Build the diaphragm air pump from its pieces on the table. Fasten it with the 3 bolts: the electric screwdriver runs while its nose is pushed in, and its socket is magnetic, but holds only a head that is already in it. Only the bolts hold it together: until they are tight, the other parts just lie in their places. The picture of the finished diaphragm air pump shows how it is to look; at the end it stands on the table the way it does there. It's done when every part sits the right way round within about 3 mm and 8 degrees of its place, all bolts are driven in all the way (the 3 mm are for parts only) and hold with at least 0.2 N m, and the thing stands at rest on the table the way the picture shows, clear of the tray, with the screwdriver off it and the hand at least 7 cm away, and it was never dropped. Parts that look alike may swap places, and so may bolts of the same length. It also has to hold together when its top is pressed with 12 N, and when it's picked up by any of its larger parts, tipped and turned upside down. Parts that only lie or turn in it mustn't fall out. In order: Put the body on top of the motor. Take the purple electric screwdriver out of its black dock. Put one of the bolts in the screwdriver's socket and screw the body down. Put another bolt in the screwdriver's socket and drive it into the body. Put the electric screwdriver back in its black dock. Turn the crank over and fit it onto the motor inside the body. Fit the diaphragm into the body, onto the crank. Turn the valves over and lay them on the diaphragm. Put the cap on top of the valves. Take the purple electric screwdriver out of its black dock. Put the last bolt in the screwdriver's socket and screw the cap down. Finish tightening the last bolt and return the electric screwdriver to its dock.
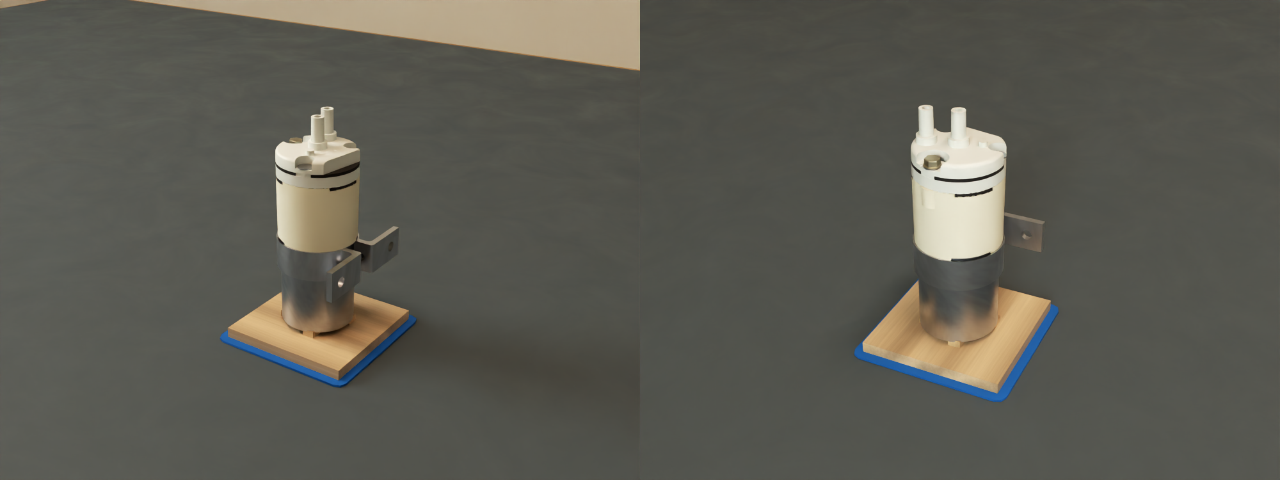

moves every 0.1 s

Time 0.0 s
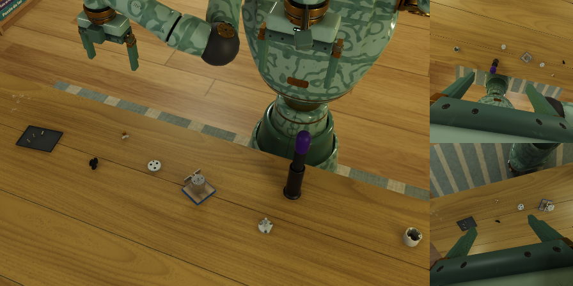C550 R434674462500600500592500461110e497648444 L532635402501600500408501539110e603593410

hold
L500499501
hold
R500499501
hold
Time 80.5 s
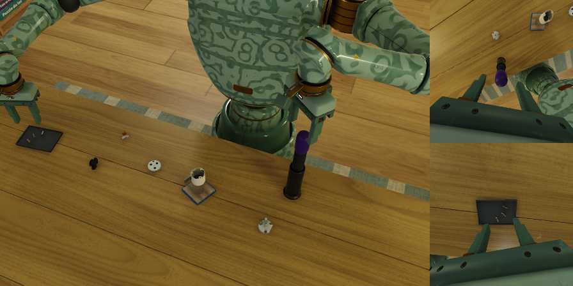C550 R361730467500600500400500504050e390671533 L543684413500600500454500589064e614647414

hold
hold
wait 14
L501501501e500504500
L503503502
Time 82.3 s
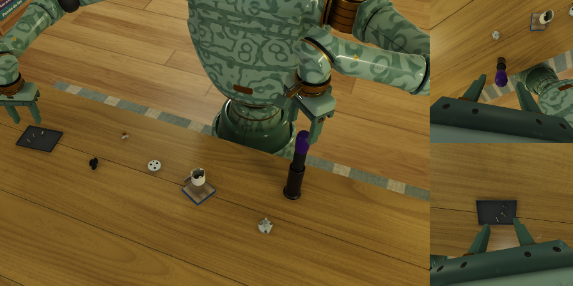C550 R361730467500600500400500504050e390671533 L543684413500600500454500589064e613647414

L504508504500501500500
L505516505
L504522505
L503525503
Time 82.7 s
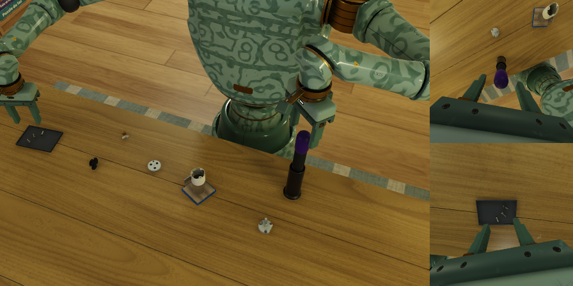C550 R361731467500600500400500504050e390671533 L545690414500600500455500589064e616652415

L502525502
L502525501499500500500
L502526500
L501525500e501520503
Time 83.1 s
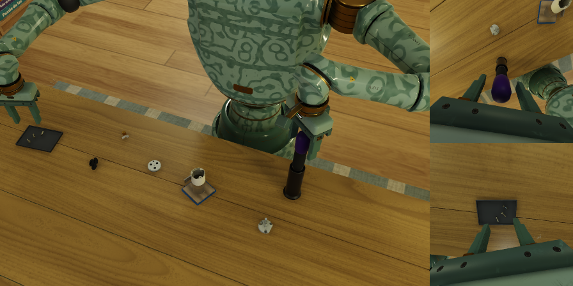C550 R361730467500600500400500504050e390671533 L546702415500600499455501589064e617659416

L500522500
L500515501
L500507501
L500502501
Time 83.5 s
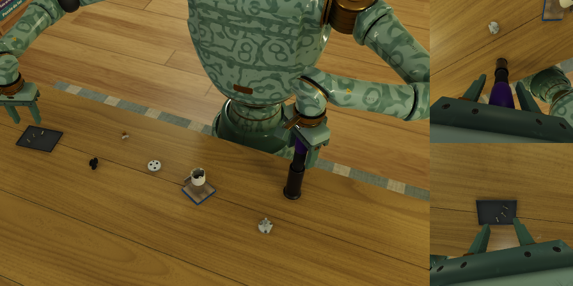C550 R361730467500600500400500504050e390671533 L546709415500600499455501589064e617664417

hold
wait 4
L500499500500500500460
L500499500500500500460
L500500501500500500460
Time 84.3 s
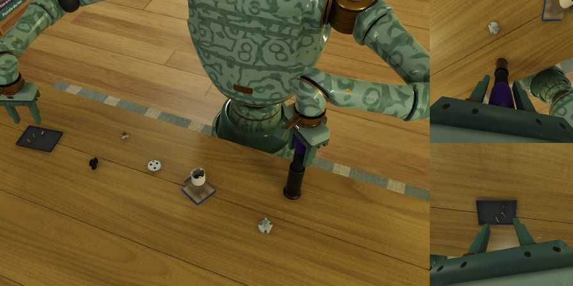C550 R361730467500600500400500504050e390671533 L545709415500600499455501589034e617664417

L500500501500500500466
hold
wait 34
L501499500
R500501500500499501500 L501496501
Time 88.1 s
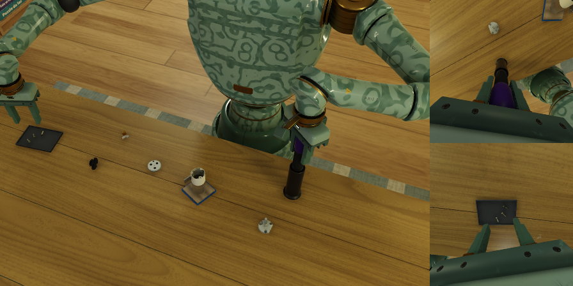C550 R361731467500600500400500504050e390671533 L545709415500600499455501589034e617664417

R500502500500498501466 L501491501
R500503501500496500500 L501486501
R499504502500494500500 L501480501
R499504501500493500500 L502475502
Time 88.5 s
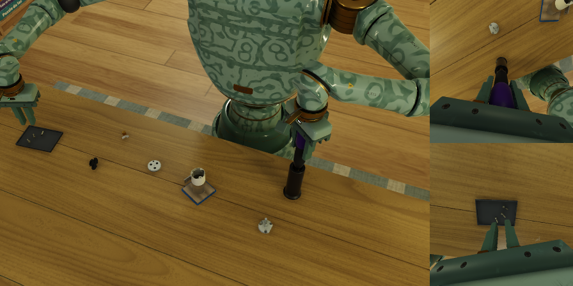C550 R361732467500600500400500498016e390671533 L546703415500600499455501589034e617661416

R499505502500491500500 L501472502
R499508502500489500500 L500470501
R498509503500488500500 L499469499
R498509502500487500500 L500471499
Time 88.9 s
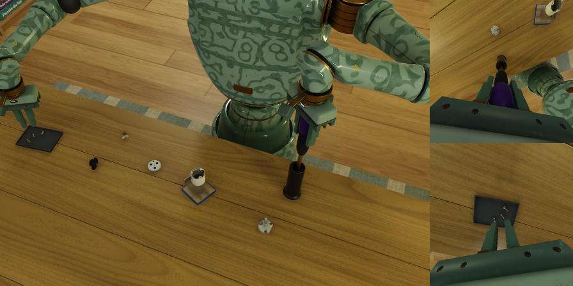C550 R360735467500600500401500483016e390672533 L546691415500600499455501589034e617652415

R499509501500487500500 L500472499500501500500
R500510501500488500500 L500471497500503500500
R499510502500489500500 L499472494500506500500
R499509502500490500500 L497477491500509500500
